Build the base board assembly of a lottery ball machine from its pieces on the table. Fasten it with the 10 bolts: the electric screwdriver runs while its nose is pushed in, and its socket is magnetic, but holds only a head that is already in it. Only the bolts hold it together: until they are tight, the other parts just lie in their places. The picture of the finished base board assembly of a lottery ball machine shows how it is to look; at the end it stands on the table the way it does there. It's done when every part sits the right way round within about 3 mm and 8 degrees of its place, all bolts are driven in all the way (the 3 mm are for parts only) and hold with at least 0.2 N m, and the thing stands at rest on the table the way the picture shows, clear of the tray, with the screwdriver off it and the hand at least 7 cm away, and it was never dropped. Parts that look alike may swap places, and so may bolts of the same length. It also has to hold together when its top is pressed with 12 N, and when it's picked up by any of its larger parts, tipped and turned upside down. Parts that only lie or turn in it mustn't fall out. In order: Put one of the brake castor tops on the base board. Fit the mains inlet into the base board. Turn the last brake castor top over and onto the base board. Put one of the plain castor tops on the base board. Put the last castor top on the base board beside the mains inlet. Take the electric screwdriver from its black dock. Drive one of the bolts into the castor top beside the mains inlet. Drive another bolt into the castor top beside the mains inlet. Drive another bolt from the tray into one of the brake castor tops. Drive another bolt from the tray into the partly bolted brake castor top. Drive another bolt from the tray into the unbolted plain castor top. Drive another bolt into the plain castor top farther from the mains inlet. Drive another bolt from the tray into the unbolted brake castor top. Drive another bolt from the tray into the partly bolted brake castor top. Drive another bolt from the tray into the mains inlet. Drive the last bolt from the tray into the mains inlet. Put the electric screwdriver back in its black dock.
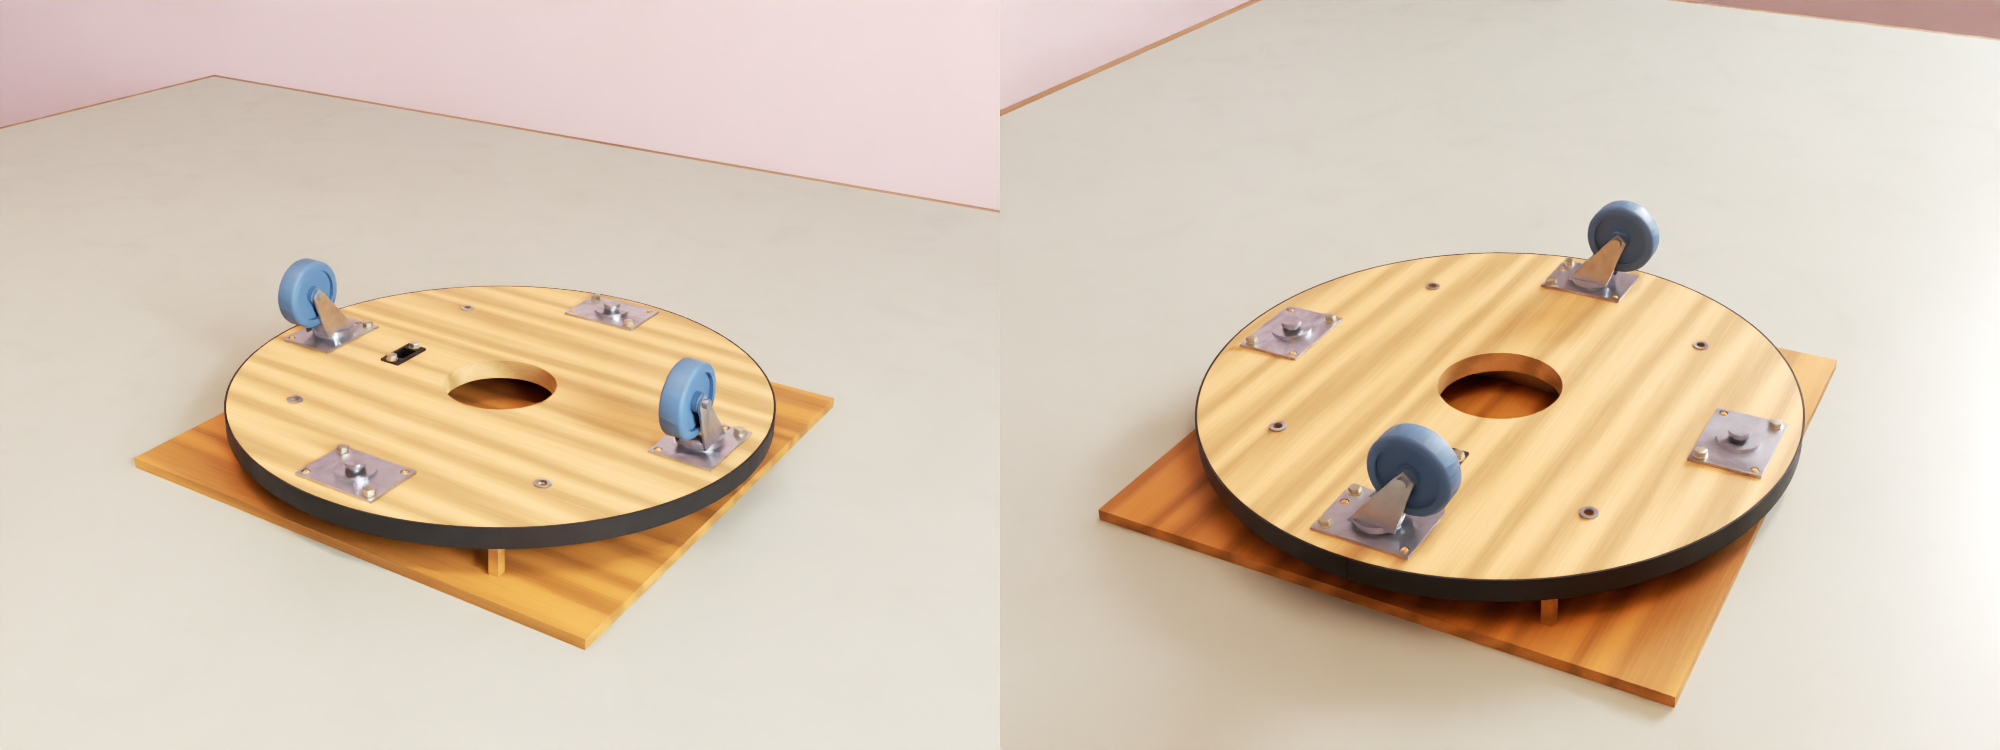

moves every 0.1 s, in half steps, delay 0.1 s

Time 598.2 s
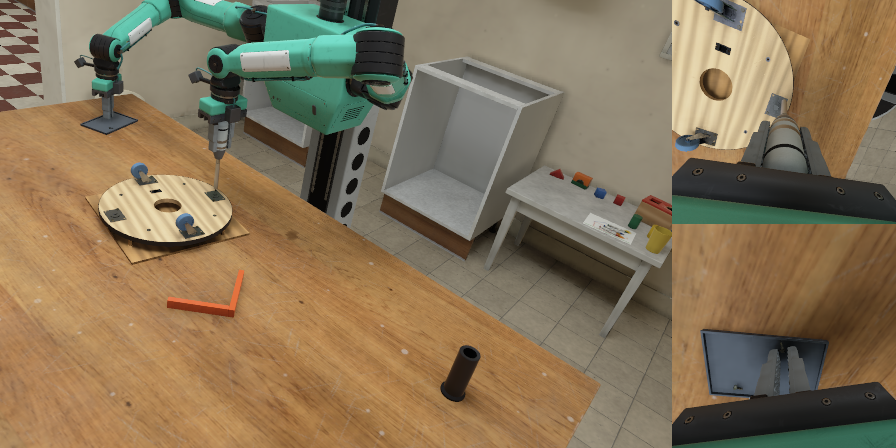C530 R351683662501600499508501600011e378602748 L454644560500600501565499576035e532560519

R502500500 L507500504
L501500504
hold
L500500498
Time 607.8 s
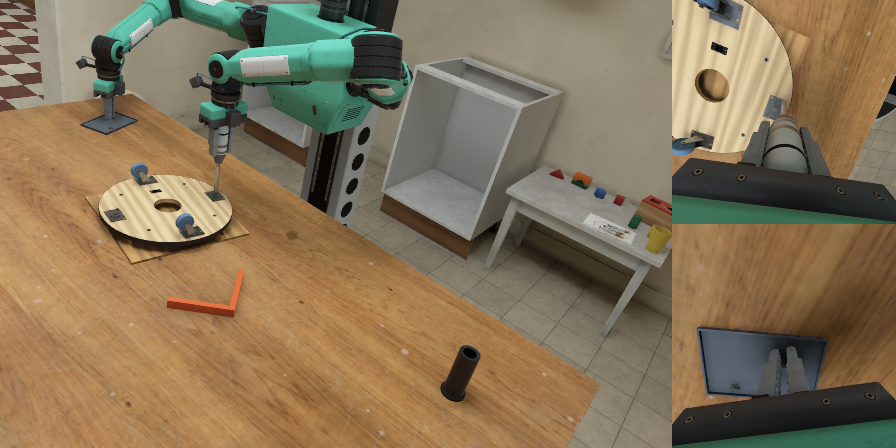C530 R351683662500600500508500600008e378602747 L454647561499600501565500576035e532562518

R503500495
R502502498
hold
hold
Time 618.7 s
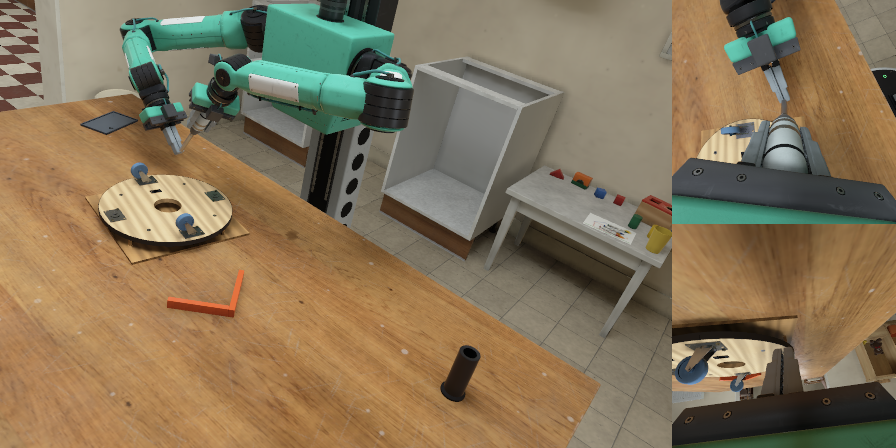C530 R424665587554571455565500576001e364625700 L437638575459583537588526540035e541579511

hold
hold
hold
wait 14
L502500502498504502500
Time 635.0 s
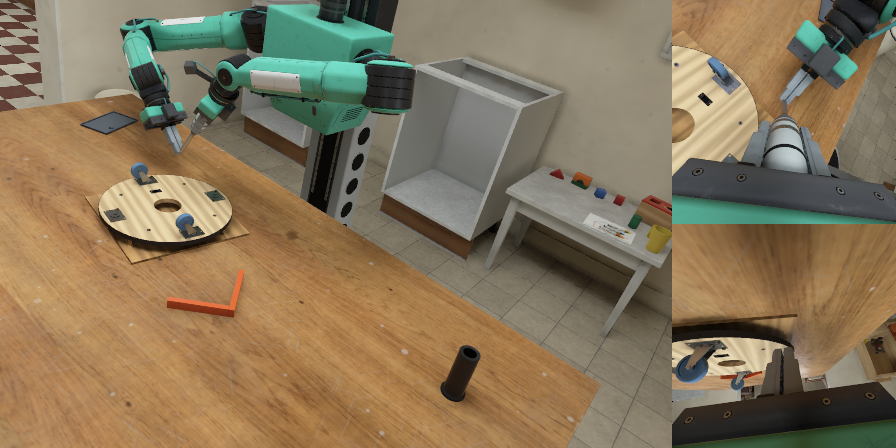C530 R424665587554570454565500576001e364625701 L437639576459584536530475592035e540571513

hold
hold
hold
hold
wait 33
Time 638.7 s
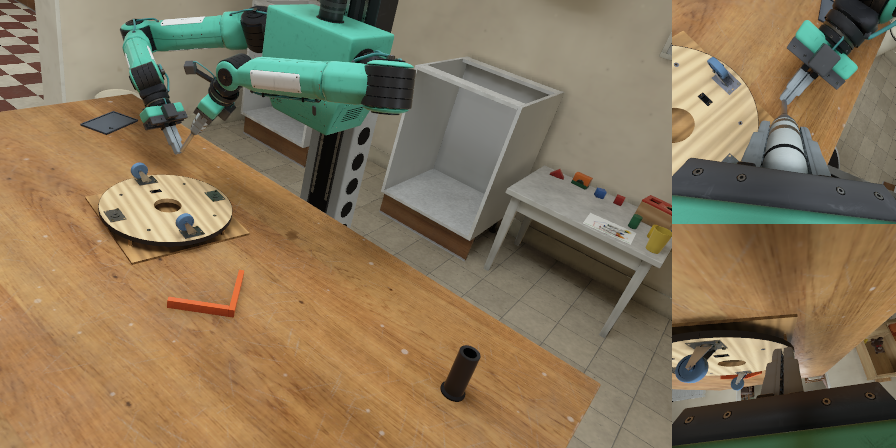C530 R424665587554570454565500576002e364625701 L437639576459584536530475592035e540571513

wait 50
R502498500500500500514
R502498500500500500512
hold
hold
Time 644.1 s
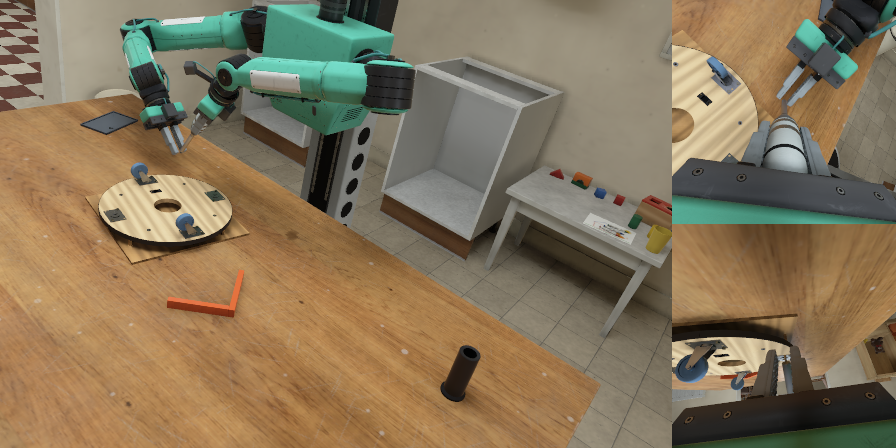C530 R424665587554570454565500576014e364625700 L437639576459584536530475592035e540572513

hold
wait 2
R496492507 L504486499
R486482516502500500500 L507472495
R473480529508506500500 L514454484496502499500e518480504
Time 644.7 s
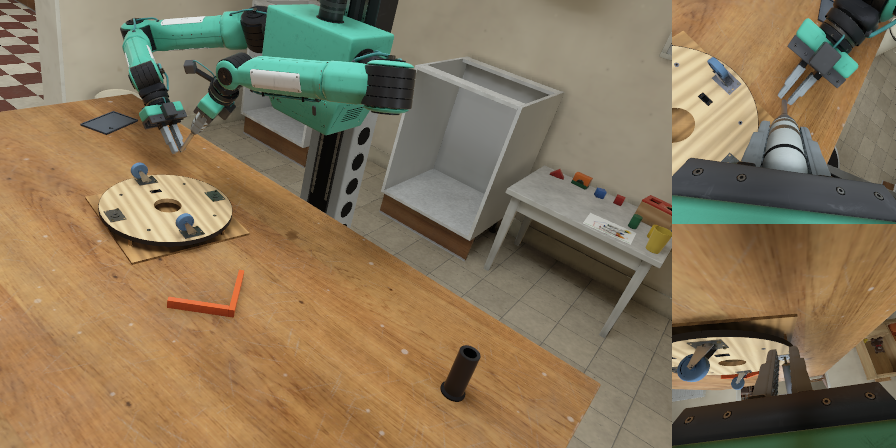C530 R423664588554570454565500576014e364625701 L437637575459584536530475592035e540571513

R458488542517516497500 L521442470491506496500
R443496557529526498500 L526444446487510493500
R430504567537534500500e501460551 L531454423482514490500
R424506570543544501500 L531468404478518487500
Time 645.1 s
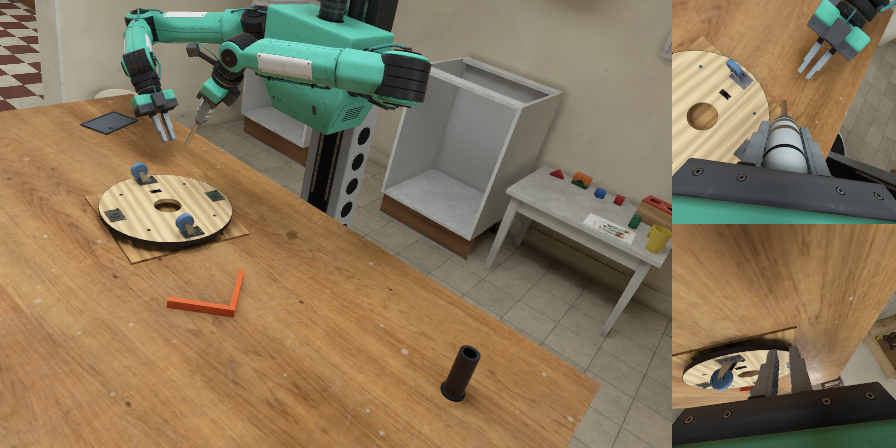C530 R412662598549577459575487564014e364619710 L442627566464588532534481592035e546567514

R421508573547552502500 L526482399476520487500e510488502
R421508573547556502500 L494486415475522484500
R421508571546558506500 L456486439473522482500
R423512572543560509500 L425490480476522480500
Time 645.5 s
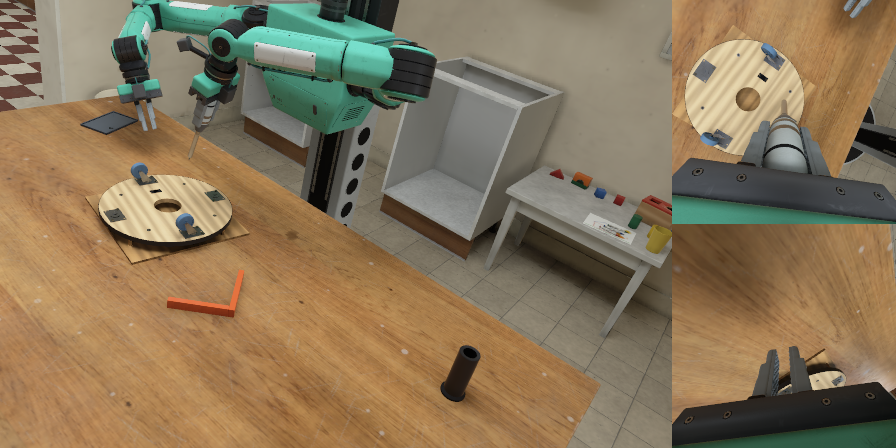C530 R395664614534589471593472523014e366611722 L443623547478596520547492588035e547564514

R425510572539562510503 L411496516477522483500
R425510574536564514500 L418518531479522483500
R423512573533562517496 L432542530483520486500e386504545
R424516570527558516500 L455560519488514489500
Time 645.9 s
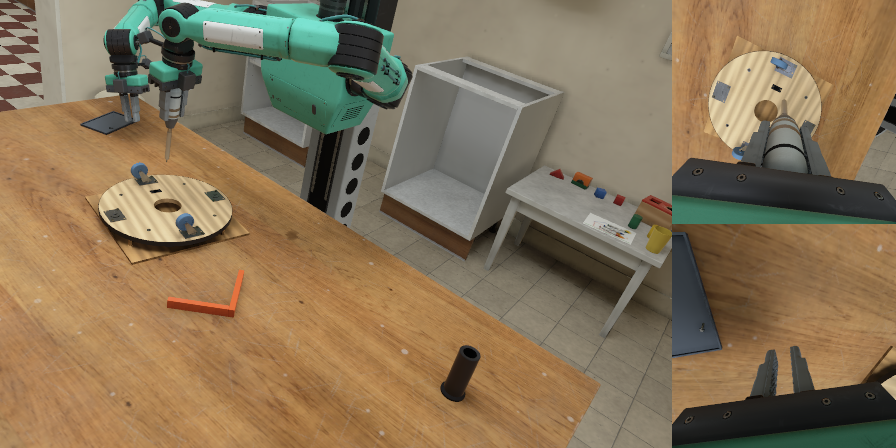C530 R378667630516598487594481470016e369607729 L425625549494600507560498580035e521560522

R427518564521550517500 L478564510491510492500
R440522553517538516500 L493552505495506497500
R457530540512528511500 L502534502
R476530526507516506500 L506516501
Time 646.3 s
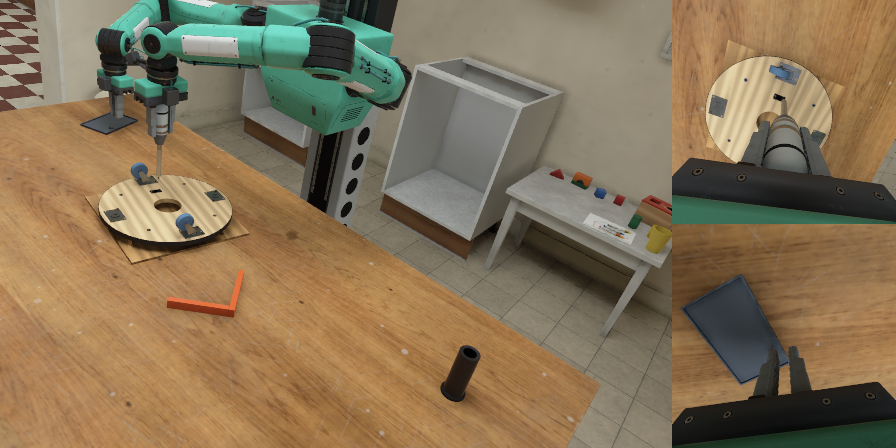C530 R363672643503600498579497439013e371606736 L420638551499600501565500576035e509564527

R492524510
R500514502500500502500
L502496500
R504498501
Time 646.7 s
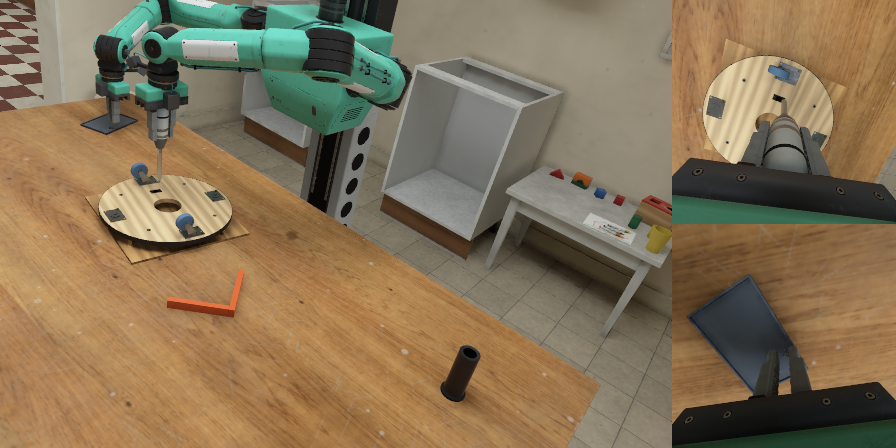C530 R360677645501600500576499435013e372606736 L420639551499600501565500576035e509565526

hold
hold
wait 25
R500498498500502500503 L504500499
R495502493500504500500 L507510497
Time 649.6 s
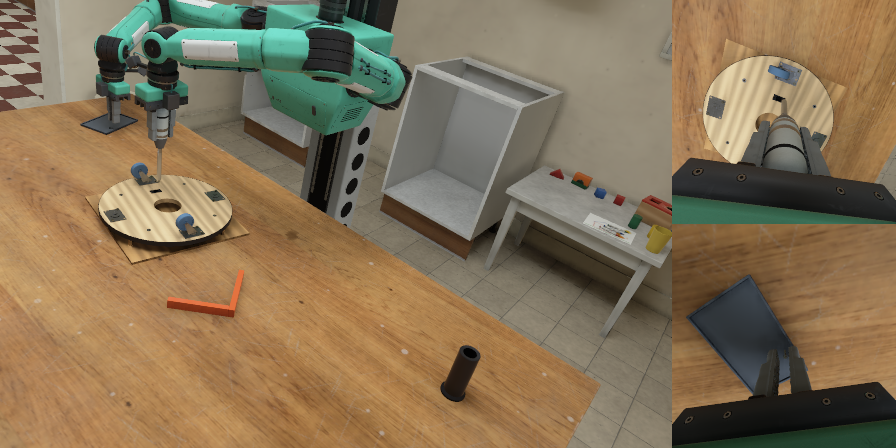C530 R360677645501600500576499435013e372606737 L420639551499600501565500576035e509565526

R489506485500508500494e490500479 L508518493
R487512483500510500500 L507518495
R489518485500510502500 L505514497
R495518493 L502508498
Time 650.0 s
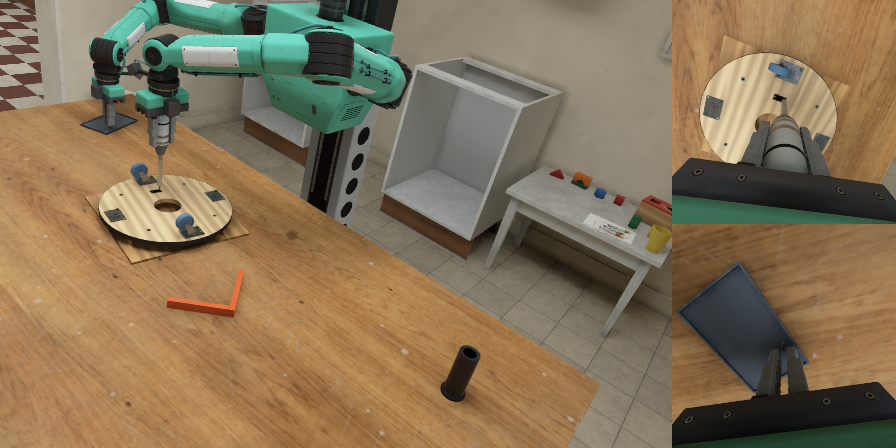C530 R358680642501600500572499430009e370606734 L421643550499600501565500576035e509566525

R498512500
R499504504500502500500 L506498501498500500500
R497500503 L507498504
R498500502 L503500503
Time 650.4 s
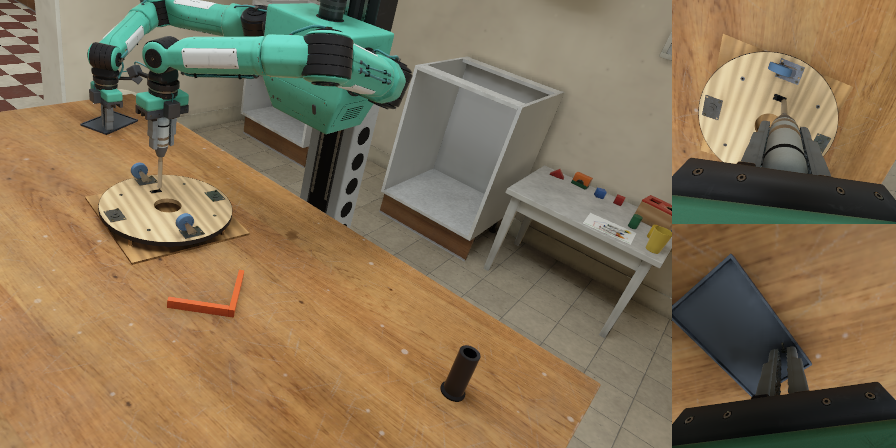C530 R356682642501600500570499429009e370608732 L421644550499600500565500576035e509567525

R500502500 L500500502
R502504500 L500500498
L503502497
R502502500 L504502499
